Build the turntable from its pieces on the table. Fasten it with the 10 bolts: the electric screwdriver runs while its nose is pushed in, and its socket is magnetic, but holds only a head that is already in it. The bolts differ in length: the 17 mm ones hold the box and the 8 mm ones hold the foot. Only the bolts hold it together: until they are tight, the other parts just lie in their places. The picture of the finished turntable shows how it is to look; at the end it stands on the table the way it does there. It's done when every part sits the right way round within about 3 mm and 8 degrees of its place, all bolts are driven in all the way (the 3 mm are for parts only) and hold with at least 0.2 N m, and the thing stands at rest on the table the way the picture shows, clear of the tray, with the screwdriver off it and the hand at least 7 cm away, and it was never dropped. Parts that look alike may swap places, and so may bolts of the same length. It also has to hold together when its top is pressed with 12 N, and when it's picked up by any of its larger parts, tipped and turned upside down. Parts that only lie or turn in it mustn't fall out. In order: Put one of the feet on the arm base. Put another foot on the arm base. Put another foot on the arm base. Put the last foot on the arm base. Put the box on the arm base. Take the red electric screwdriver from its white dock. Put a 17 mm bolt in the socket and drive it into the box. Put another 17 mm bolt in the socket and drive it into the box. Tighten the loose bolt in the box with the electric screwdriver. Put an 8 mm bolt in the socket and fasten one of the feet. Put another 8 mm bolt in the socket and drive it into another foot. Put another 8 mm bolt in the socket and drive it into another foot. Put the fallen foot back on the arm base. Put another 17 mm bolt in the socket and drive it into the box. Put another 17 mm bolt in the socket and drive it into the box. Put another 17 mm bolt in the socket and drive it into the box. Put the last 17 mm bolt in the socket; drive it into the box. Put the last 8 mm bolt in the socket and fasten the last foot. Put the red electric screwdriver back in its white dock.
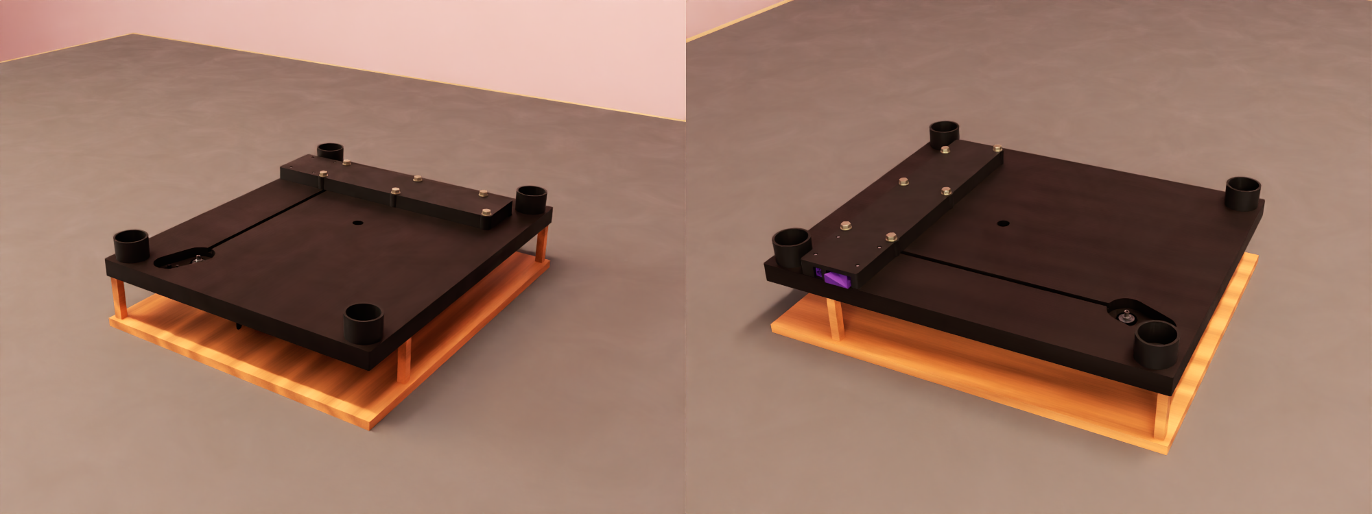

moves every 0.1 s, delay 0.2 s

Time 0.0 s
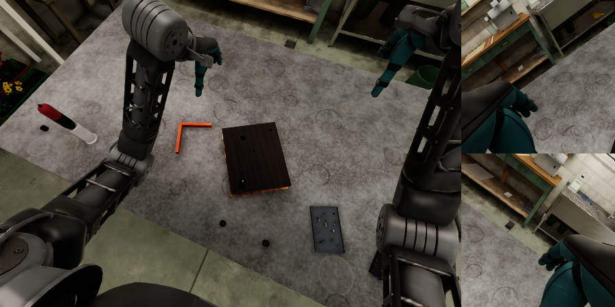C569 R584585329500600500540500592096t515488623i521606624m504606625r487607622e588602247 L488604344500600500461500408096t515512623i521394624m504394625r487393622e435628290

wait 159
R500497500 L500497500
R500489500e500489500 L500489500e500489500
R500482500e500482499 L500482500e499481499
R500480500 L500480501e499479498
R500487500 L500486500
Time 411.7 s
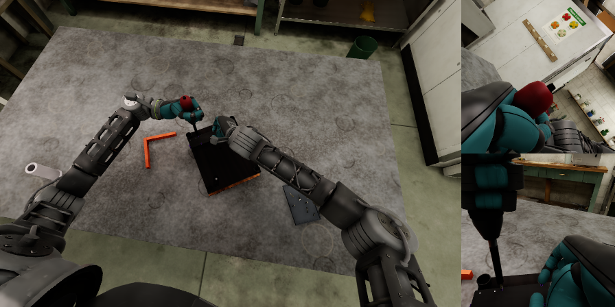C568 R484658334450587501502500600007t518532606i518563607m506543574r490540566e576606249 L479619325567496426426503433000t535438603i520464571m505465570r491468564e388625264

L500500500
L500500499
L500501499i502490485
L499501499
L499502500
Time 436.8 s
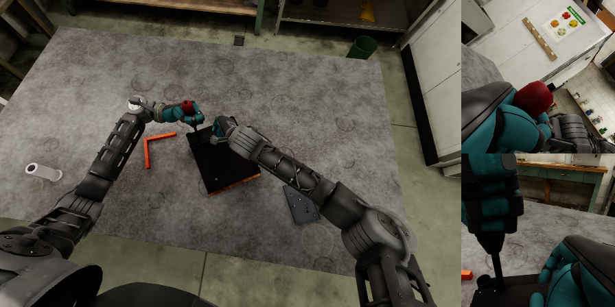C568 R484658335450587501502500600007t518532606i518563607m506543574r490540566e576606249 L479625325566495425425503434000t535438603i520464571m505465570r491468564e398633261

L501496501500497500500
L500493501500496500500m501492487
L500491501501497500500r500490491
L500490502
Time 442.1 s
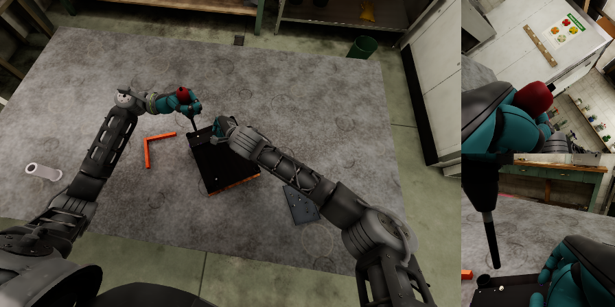C568 R485658334450587501502500600007t518532606i518563607m506543574r490540566e577606249 L479611325569496428428503430000t535438603i520464571m506465570r491469564e395631261

R546494505500506500500 L539503507501511500500
R548496506500506500500e527492487 L541502505500511501500
R546496505500505500500 L541501503500511501500
R543496503500505500500 L541502503501511501500
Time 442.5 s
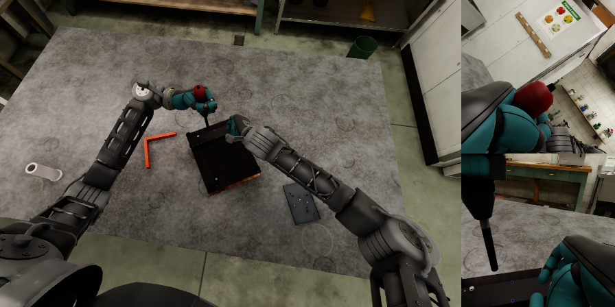C568 R500656335451587505510500599007t518532606i518563607m506543574r490540566e586605244 L491612327560496420421504439000t535438603i519464571m506465570r491469564e404631271

R538497503500506500500 L538505504501509501500
R523505501500506500500 L525511504501506501500
R507511500500506500500 L510517502501503501500i502490486
R495512498500506500500 L500516501
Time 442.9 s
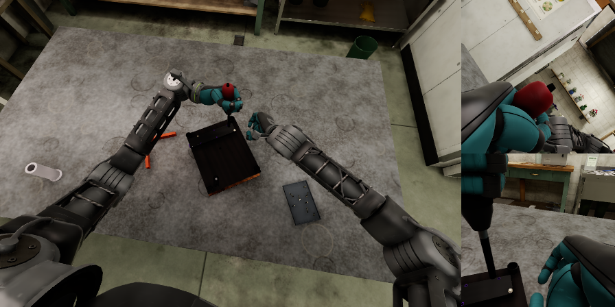C568 R518654337451587509519500598007t518532606i518563607m506543574r490540566e595602238 L508613328547496412412503453000t535438603i519464571m506465570r491469564e419629282

R492507498500505500500 L499512500
R496503499500503500500 L500506501m499491489
hold
L500499501501500500500
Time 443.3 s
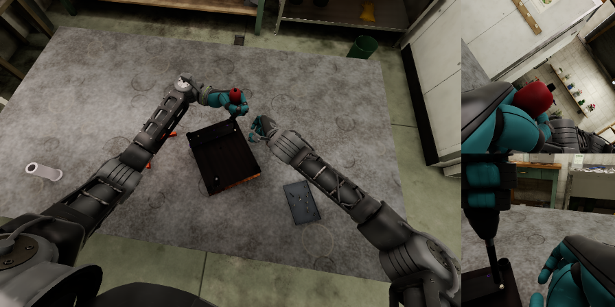C568 R519658337452587513527500596007t518532606i518563607m506543574r490540566e594606237 L510619329545496411411503455000t535438603i520464571m506465570r491469564e423629283

hold
Lm500491488
Lr500490491
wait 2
Lm501491488
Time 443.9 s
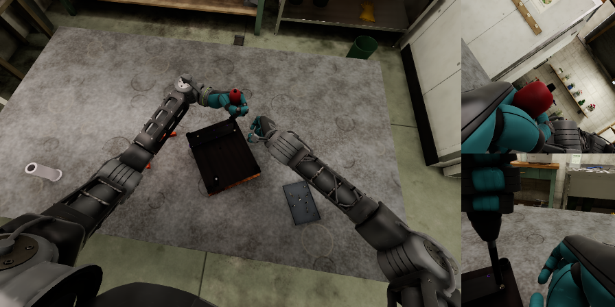C568 R519658337452587514528500596007t518532606i518563607m506543574r490540566e594607236 L510620329545496411411503455000t535438603i520464571m506465570r491468564e423629283

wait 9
Lm500491488r499490491
hold
hold
hold
hold
Li502490485
hold
hold
hold
hold
hold
Lm499492488
hold
hold
hold
hold
hold
Lm500491488
hold
hold
Lm501492488
hold
hold
hold
hold
hold
L500500500501500500500
L502502499503500500500
L502503499
hold
Li501490486m500491488
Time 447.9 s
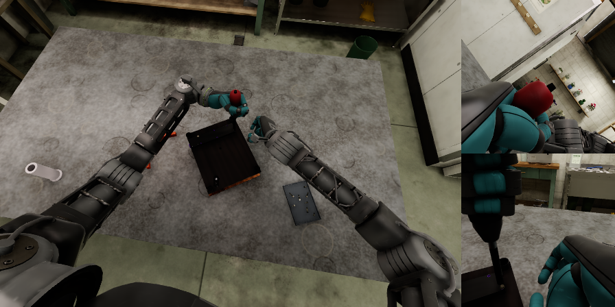C568 R519658337452587514528500596007t518532606i518563607m506543574r490540566e594607236 L511621328545498411411504455000t535438603i520464571m506465570r491468564e423629283

L500501500r499490491
L501502500
L501502500
L500501501
L499501501
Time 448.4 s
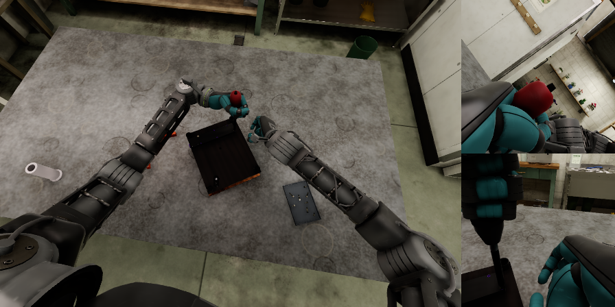C568 R519658337452587514528500596007t518532606i518563607m506543574r490540566e594607236 L511622328545498411411504455000t535438603i519464571m506465570r491468564e423629283

L500501501
L500502500
hold
L500499500
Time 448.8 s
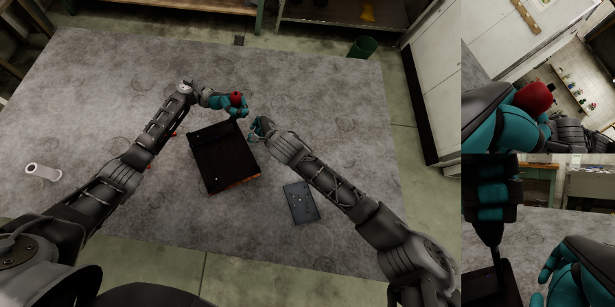C568 R519658337452587514528500596007t518532606i518563607m506543574r490540566e594607236 L511622329545498411411504455000t535438603i519464571m506465570r491468564e423629283

hold
hold
hold
hold
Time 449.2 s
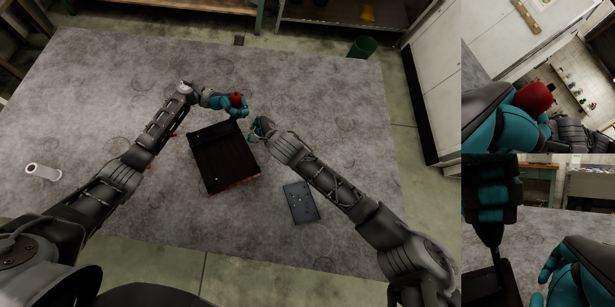C568 R519658337452587514528500596007t518532606i518563607m506543574r490540566e594607236 L511623328545498411411504455000t535438603i519464571m506465570r491468564e423629283

Lm499492488
Li502490485
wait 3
Lm500491488
L501500501
L502500500
L502500499m501492488
L501500498
